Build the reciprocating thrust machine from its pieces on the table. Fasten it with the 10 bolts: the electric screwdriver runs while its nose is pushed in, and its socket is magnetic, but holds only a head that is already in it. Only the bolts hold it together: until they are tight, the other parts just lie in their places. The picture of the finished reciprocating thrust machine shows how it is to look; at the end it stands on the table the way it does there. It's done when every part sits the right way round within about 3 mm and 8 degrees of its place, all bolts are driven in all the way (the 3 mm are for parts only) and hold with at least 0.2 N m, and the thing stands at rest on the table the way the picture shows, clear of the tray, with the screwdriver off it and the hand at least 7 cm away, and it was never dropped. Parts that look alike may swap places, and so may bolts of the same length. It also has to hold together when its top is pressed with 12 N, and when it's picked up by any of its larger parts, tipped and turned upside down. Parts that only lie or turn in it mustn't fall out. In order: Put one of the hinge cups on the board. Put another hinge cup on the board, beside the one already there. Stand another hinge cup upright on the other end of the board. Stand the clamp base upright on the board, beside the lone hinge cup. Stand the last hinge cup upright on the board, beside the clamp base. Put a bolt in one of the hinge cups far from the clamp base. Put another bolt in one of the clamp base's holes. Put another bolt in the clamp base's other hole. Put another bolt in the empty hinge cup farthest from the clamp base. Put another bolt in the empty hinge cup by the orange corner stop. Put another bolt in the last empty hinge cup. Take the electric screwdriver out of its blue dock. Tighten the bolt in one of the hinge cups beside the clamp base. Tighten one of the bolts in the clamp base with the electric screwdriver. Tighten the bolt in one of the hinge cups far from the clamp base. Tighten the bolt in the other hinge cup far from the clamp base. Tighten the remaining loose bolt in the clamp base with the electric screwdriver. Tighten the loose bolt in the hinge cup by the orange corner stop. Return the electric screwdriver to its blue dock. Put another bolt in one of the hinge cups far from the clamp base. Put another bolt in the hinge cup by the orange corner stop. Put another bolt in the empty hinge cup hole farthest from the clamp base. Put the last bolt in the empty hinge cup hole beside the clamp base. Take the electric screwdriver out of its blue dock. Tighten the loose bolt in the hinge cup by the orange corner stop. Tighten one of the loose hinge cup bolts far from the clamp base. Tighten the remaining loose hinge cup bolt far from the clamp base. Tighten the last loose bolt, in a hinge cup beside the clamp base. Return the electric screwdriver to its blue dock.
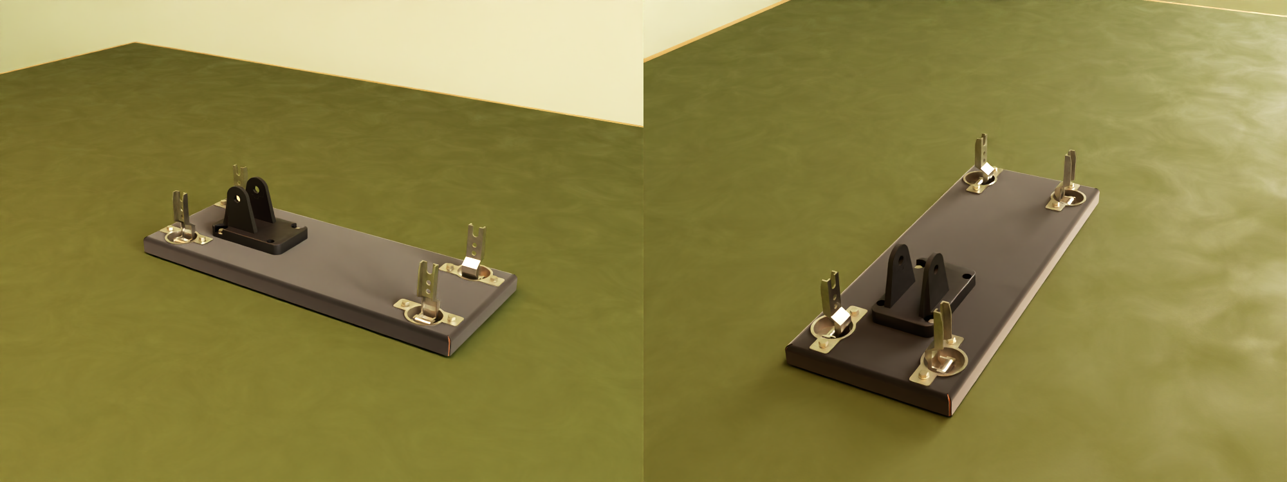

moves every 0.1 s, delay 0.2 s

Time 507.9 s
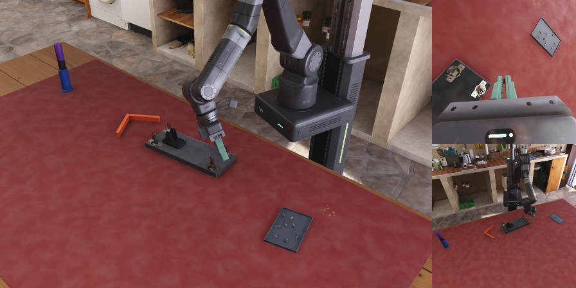C536 R508721537535590473520464409006e535593582

R469496546502483516500
R469496546503483516500
R469496546504483515500
R469497544504483514500
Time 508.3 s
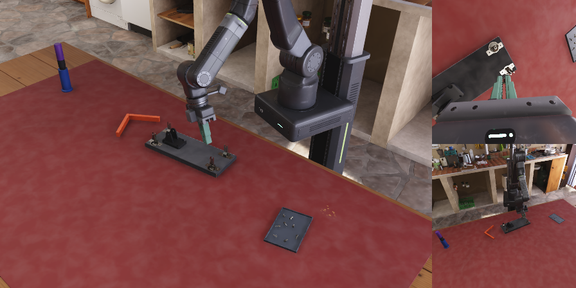C536 R495720557518596480550474418006e535589592

R472500539504485513500
R476504533504487511500
R482511524504490508500
R488517515503494506500
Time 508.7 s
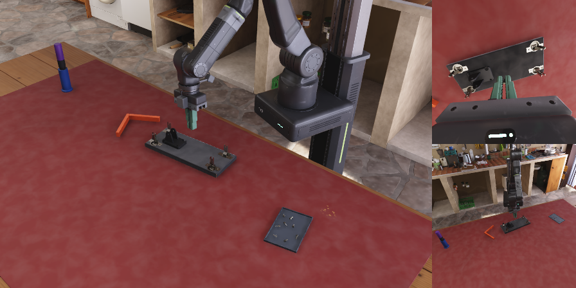C536 R481719576502599488573490432006e534586599

R494520507502497503500
R499519502
R500515500
R501509500
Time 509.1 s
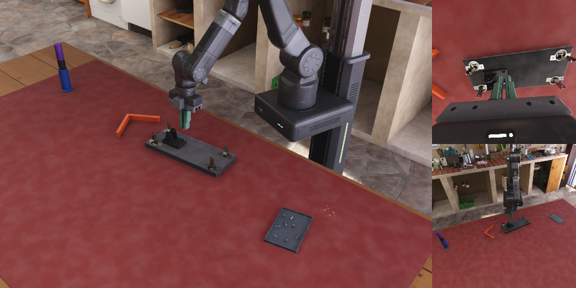C536 R476725583494599492580500440006e529589599

R501504500
hold
hold
hold
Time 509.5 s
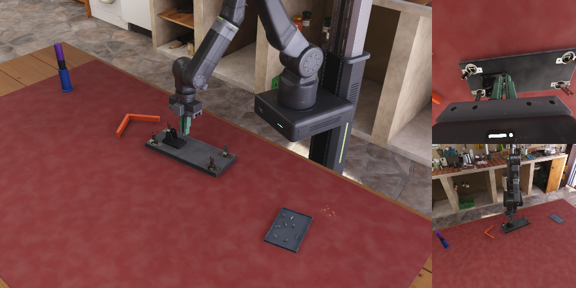C536 R475730583494600492580500440006e525592597

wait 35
R501501501
R501505501
R502509502500500501500
R502511502
